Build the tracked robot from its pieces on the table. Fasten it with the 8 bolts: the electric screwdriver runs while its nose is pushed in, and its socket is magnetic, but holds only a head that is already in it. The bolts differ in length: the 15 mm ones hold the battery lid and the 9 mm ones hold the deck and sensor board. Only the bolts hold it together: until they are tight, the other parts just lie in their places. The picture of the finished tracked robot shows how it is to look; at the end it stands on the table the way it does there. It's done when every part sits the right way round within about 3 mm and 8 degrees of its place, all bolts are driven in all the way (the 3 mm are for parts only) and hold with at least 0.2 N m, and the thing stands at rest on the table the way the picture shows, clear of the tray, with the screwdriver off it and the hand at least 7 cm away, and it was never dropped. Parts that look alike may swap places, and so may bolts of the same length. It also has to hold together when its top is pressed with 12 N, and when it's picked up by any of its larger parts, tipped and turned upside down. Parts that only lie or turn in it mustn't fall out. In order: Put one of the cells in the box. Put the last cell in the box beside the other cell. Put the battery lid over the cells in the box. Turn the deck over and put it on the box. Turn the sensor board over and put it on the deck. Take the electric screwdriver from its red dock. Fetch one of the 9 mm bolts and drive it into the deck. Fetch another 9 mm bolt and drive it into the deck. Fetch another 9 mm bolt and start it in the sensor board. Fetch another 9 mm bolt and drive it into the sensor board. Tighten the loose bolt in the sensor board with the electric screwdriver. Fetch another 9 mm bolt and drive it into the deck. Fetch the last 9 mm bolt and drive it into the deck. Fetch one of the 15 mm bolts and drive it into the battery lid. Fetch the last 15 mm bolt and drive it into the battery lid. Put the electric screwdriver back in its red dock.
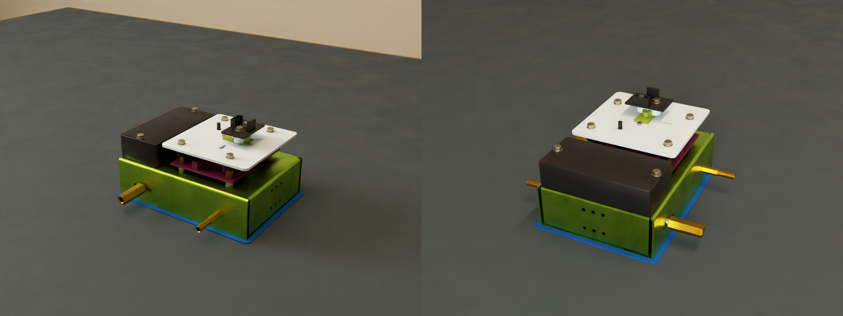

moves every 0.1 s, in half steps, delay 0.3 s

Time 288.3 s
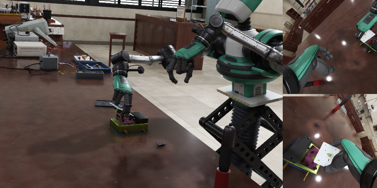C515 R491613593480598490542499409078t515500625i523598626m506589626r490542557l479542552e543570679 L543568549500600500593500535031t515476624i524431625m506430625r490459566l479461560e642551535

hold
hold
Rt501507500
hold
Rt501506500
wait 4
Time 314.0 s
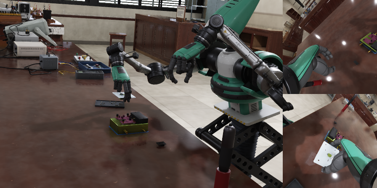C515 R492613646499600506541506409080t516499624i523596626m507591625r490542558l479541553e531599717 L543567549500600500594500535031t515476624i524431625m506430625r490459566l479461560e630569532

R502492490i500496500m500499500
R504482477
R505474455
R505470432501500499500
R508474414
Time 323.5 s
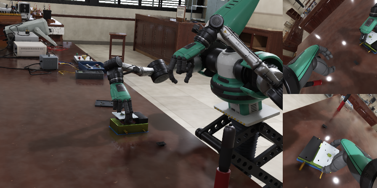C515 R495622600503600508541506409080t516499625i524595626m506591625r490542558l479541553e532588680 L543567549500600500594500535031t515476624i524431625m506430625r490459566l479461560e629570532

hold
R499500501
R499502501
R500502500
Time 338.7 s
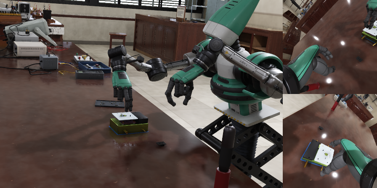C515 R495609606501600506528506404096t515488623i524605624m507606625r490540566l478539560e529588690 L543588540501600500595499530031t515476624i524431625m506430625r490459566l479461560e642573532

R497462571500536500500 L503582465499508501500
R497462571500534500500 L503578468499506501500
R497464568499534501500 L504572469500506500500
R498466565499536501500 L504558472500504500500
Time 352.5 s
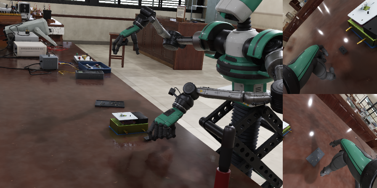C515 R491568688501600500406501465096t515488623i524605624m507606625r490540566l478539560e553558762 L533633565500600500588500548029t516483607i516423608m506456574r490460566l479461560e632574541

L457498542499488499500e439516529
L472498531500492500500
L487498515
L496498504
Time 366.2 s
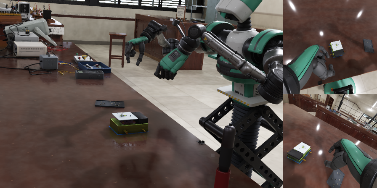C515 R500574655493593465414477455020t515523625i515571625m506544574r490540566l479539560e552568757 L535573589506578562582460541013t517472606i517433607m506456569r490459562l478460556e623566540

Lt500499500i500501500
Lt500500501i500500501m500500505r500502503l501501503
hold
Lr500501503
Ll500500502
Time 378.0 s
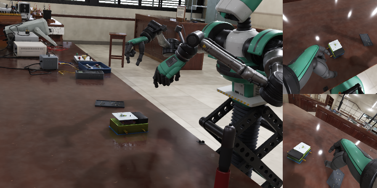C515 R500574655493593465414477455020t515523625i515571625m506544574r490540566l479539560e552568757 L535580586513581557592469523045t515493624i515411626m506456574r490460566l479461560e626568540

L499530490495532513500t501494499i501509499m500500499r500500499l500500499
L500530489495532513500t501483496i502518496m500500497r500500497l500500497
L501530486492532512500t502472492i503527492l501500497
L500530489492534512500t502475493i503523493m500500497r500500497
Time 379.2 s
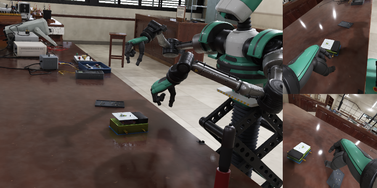C515 R500574655493593465414477455020t515523625i515571625m506544574r490540566l479539560e552568757 L534600578522593529588494452019t515477624i515430626m506456574r491460566l479461559e624576544

L499528490492534512500
L500530492492534512500
L500530489494532511500
L500530489494532511500
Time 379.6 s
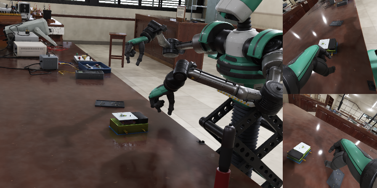C515 R500574655493593465414477455020t515523625i515571625m506544574r490540566l479539560e552568757 L534607575518596519574499433019t515477624i515430626m506456574r491460566l479461559e622578545

L500528489492532512500
L500528489492534512500e490498504
L500530489492534512500
L500530489492532512500
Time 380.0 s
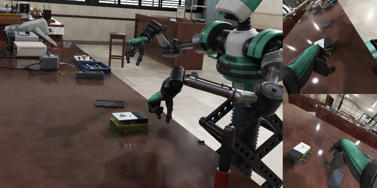C515 R500574655493593465414477455020t515523625i515571625m506544574r490540566l479539560e552568757 L534613573514598512558501419019t515477624i515430626m506456574r491460566l479461559e620579547

L500530489495532513500
L502526490494530511500
L503522492494524508500
L502514496497514506500
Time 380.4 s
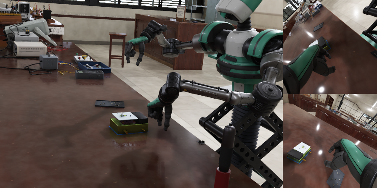C515 R500574655493593465414477455020t515523625i515571625m506544574r490540566l479539560e552568757 L533620570506600503534501406019t515477624i515430626m506456574r491460566l479461559e617580548

L501506499500506503500
hold
hold
hold
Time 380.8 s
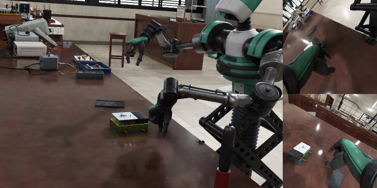C515 R500574655493593465414477455020t515523625i515571625m506544574r490540566l479539560e552568757 L534624568501600500519500402019t515477624i515430626m506456574r491460566l479461559e616580549

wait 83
L500498500500498500500
L500492497500488500500
L502486496500478500500
L505482493500470500500
L506482495500466500500
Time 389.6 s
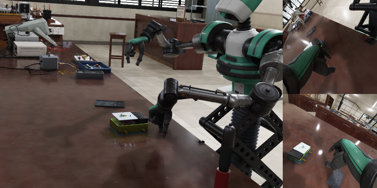C515 R500574655493593465414477455020t515523625i515571625m506544574r490540566l479539560e552568757 L534624568500600500519500402019t515477624i515430626m506456574r491460566l479461559e617580549

L505480493500464500500
L503480494500464500500
L503478494500464500500
L504480496500466500500
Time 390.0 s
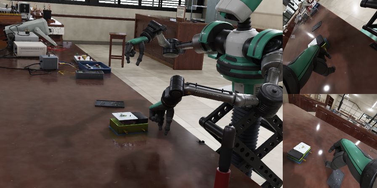C515 R500574655493593465414477455020t515523625i515571625m506544574r490540566l479539560e552568757 L534620567500600500542500409019t515477624i515430626m506456574r491460566l479461559e624580546

L503480494500466500500
L503480492500464500500
L505478493500464500500e530482486
L506480495500464500500
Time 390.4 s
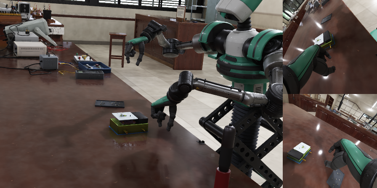C515 R500574655493593465414477455020t515523625i515571625m506544574r490540566l479539560e552568757 L535617566501600500561499421019t515477624i515430626m506456574r491460566l479461559e629579544

L505480493500464500500
L503480494500466500500
L503480494499466501500
L502480496499464501500
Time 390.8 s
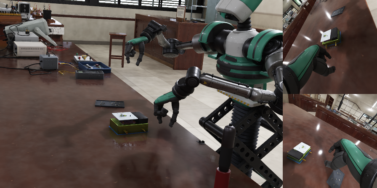C515 R500574655493593465414477455020t515523625i515571625m506544574r490540566l479539560e552568757 L536612564501600500582499443019t515477624i515430626m506456574r491460566l479461559e636575541

L503478494500464500500
L503478494501464501500
L503480492500464500500
L503480492500464500500
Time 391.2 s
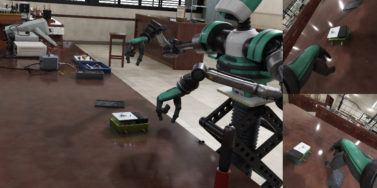C515 R500574655493593465414477455020t515523625i515571625m506544574r490540566l479539560e552568757 L536608563501600500594499466019t515477624i515430626m506456574r491460566l479461559e640572539

L503478492500464500500
L505480493500466500500
L505480493500466500500
L505478493500464500500
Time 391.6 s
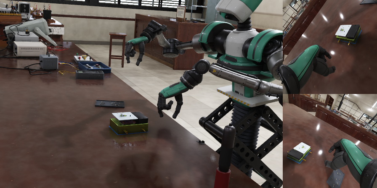C515 R500574655493593465414477455020t515523625i515571625m506544574r490540566l479539560e552568757 L537604561500600500599500489019t515477624i515430626m506456574r491460566l479461559e641571539

L506476495499464499500
L506472495499466499500
L508456488500474500500
L509438481500482500500
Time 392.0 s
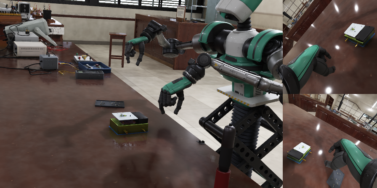C515 R500574655493593465414477455020t515523625i515571625m506544574r490540566l479539560e552568757 L538599560500600500599500515019t515477624i515430626m506456574r491460566l479461559e641570538

L512422475500490500500
L515414472e493468493
L515414472
L515424475
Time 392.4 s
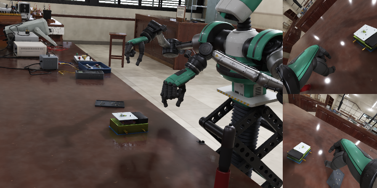C515 R500574655493593465414477455020t515523625i515571625m506544574r490540566l479539560e552568757 L539588556500600500594500535019t515477624i515429626m506456574r491460566l479461559e639567538

L511444482
L508462488
L503480494
hold
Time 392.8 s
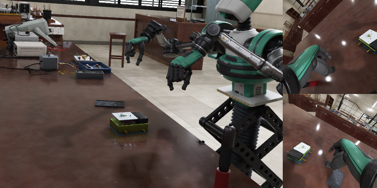C515 R500574655493593465414477455020t515523625i515571625m506544574r490540566l479539560e552568757 L542573551500600500593500536019t515477624i515429626m506456574r491460566l479461559e638563537

hold
hold
hold
B500506500
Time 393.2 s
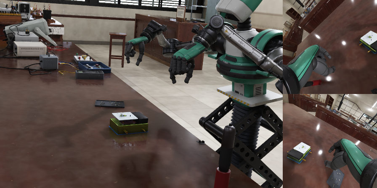C515 R500574655493593465414477455020t515523625i515571625m506544574r490540566l479539560e552568757 L543568550500600500593500536019t515477624i515429626m506456574r491460566l479461559e637561536

B500517500
B500530500
B500541500
B500549500
B500552500
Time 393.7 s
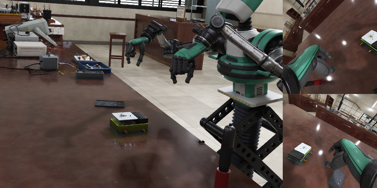C515 R501574652493593464414477455020t515523625i515571625m506544574r490540566l479539560e553568754 L544568547500600499593500536019t515477624i515429626m506456574r491460566l479461559e638561534

B500550500
B500544499
B501534499
B501521500
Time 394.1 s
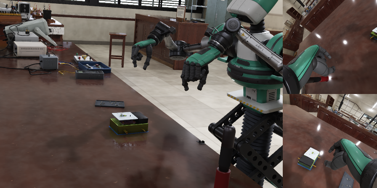C515 R509574631493593465414477455020t515523625i515571625m506544574r490540566l479539560e560568736 L552568526500600500593500536019t515477624i515429626m506456574r491460566l479461559e645561515

L497498506499500499500
hold
hold
hold
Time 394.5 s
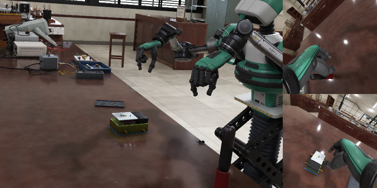C515 R514574619493594466414477455020t515523625i515571625m506544574r490540566l479539560e565568722 L556568514500600501593500536019t515477624i515429626m506456574r491460566l479461559e650561502

hold
hold
hold
hold
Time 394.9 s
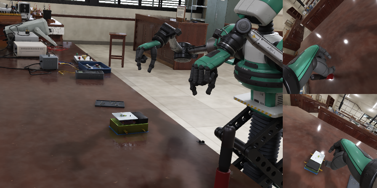C515 R513574620493593465414477455020t515523625i515571625m506544574r490540566l479539560e565568722 L556568514501600500593499536019t515477624i515429626m506456574r491460566l479461559e650561501

L500498503
hold
L501500499
hold
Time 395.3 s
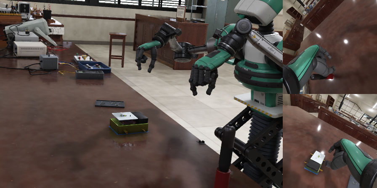C515 R513574620493593465414477455020t515523625i515571625m506544574r490540566l479539560e565568722 L556568515501600500593499536019t515477624i515429626m506456574r491460566l479461559e650561501

hold
hold
hold
hold
hold
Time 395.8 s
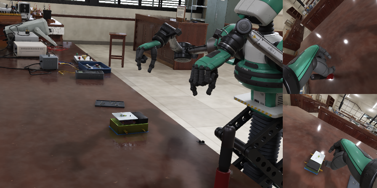C515 R513574620493593465414477455020t515523625i515571625m506544574r490540566l479539560e565568722 L556568515501600500593499536019t515477624i515429626m506456574r491460566l479461559e650561501

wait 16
Rt500499500i500501500
R513500493501500499500i500502500
R526500484504502499500
R544504471507502499500t500499500
R560510458510502499500
R568520450511502498500
R571530448513502496500
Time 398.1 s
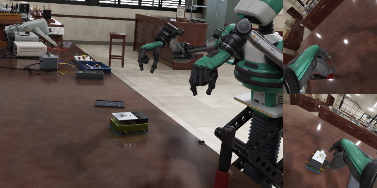C515 R517574618493594467413478455021t515522625i515572625m506544574r490540566l479539560e564568721 L556568515501600500593499536019t515477624i515429626m506456574r491460566l479461559e650561501

R573538446513502496500
R574542448513502496500
R574542450513504496500
R571542453511504498500
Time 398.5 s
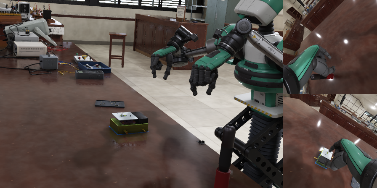C515 R531579607495597475412484455022t515521624i515572625m506544574r490540566l479539560e559572711 L556568515501600500593499536019t515477624i515429626m506456574r491460566l479461559e650561501

R571544453511502498500e489518426
R570546452511502498500
R567548452513502496500
R563554453513502496500
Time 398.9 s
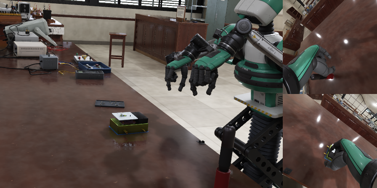C515 R547589597496599484411489456022t515521624i515572625m506544574r490540566l479539560e555578695 L556568515501600500593499536019t515477624i515429626m506456574r491460566l479461559e650561501

R560558453511502498500
R560562456509502497500
R558562460509502497500e518522443
R554562467509502497500
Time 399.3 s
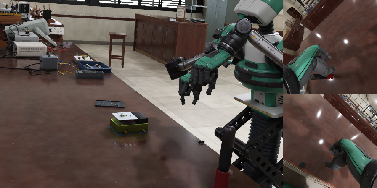C515 R562601586498600494410496457022t515521624i515572625m506544574r490540566l479539560e555584675 L556568515501600500593499536019t515477624i515429626m506456574r491460566l479461559e650561501

R541558476507500499500
R525552485
R510548493
R504546499
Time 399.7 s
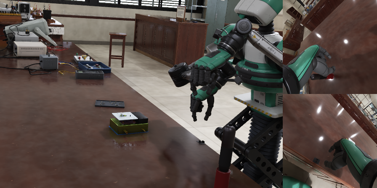C515 R572613580500600500409500458022t515521624i515572625m506544574r490540566l479539560e558587665 L556568515501600500593499536019t515477624i515429626m506456574r491460566l479461559e650561501

R503540500e504508507
R501534499
R499520499
hold
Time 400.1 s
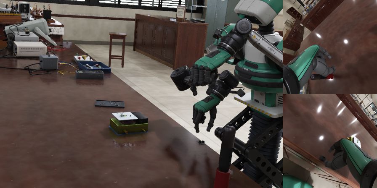C515 R575624578500600500409500458022t515521625i515572625m506544574r490540566l479539560e561591665 L556568515501600500593499536019t515477624i515429626m506456574r491460566l479461559e650561501

hold
hold
hold
hold
hold
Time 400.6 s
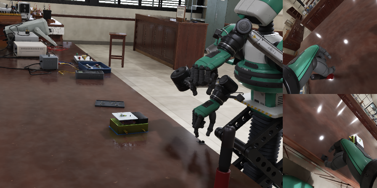C515 R575627578500600500409500458022t515521624i515572625m506544574r490540566l479539560e562592665 L556568515501600500593499536019t515477624i515429626m506456574r491460566l479461559e650562501

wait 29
R500502500
R501508501
R501510501
R500510503
R499510501501500499500
R500512500
R501512499
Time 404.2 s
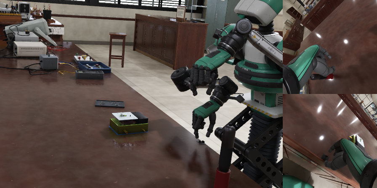C515 R575628578500600500409500458022t515521625i515572625m506544574r490540566l479539560e562592666 L556568515501600500593499536019t515477624i515429626m506456574r491460566l479461559e650562501

R501510501
R501510501
R501512501
R501512499
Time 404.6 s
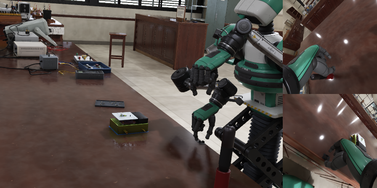C515 R575631578500600501409501458022t515521625i515572625m506544574r490540566l479539560e562593666 L556568515501600500593499536019t515477624i515429626m506456574r491460566l479461559e650562501

R501510499
R500510500
R500498500
hold
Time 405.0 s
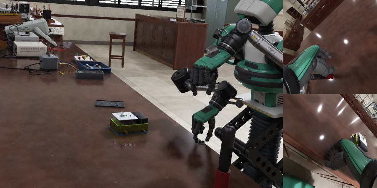C515 R575633578500600501409501458022t515521625i515572625m506544574r490540566l479539560e563594667 L556568515501600500593499536019t515477624i515429626m506456574r491460566l479461559e650562501

hold
R500500500
hold
hold
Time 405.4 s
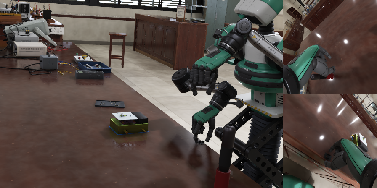C515 R575633578500600501409501458022t515521625i515573625m506544574r490540566l479539560e563594667 L556568515501600500593499536019t515477624i515429626m506456574r491460566l479461559e650562501

hold
R497498500
R496498498
R494498497
R493498495
R492500497
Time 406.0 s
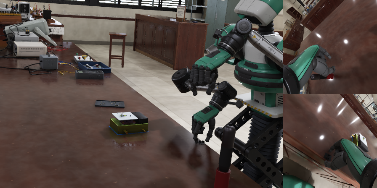C515 R575633578500600501409501458022t515521624i515573625m506544574r490540566l479539560e563594667 L556568515501600500593499536019t515477624i515429626m506456574r491460566l479461559e650562501

R492500497
R492500497
R494500497
R494500497
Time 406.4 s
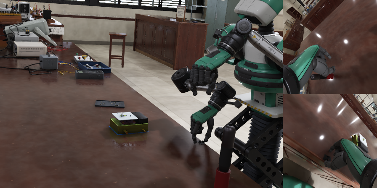C515 R573633577500600501409501458022t515521624i515573625m506544574r490540566l479539560e563594666 L556568515501600500593499536019t515477624i515429626m506456574r491460566l479461559e650562501

R493498495
R494498497
R497500500
hold
